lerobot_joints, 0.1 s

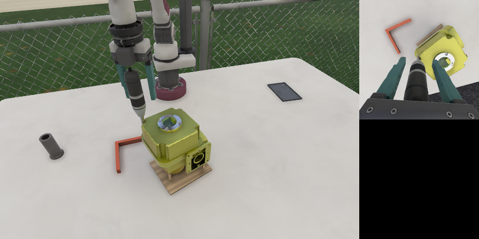R joints 19 25 79 -26 91 -22, 411 -136 271, 1 2 -100, 41 91 2, 56. Camera 866 -125 561, -74 15 -65, 22 97 -4
{"j1.pos": 18.8, "j2.pos": 24.7, "j3.pos": 78.7, "j4.pos": -26.4, "j5.pos": 91.3, "j6.pos": -21.9, "grip.pos": 70}

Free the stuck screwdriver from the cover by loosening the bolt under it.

{"j1.pos": 18.9, "j2.pos": 25.9, "j3.pos": 76.9, "j4.pos": -26.7, "j5.pos": 92.0, "j6.pos": -22.2, "grip.pos": 70}
